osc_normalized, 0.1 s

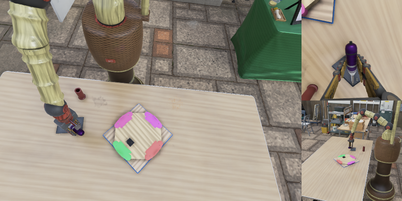R 631 -137 57, 6 -5 -100, 88 -46 7, 34. Base. Camera 858 241 959, -45 4 -89, -7 99 8

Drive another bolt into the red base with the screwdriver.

[-0.003, -0.008, -0.005, 0.000, 0.000, 0.000, 0.69, 0.000, 0.000, 0.000]
